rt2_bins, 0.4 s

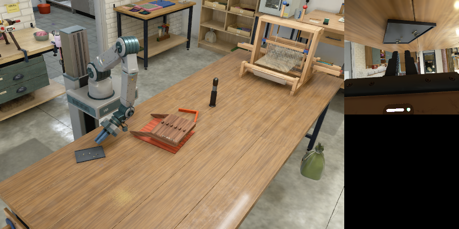R 332 -268 824, -16 -83 -54, 98 -18 0, 12. Base. Camera 1400 -1061 1863, -50 67 -55, 79 62 4

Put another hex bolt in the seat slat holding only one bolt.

0 124 117 108 122 129 137 227 128 128 128
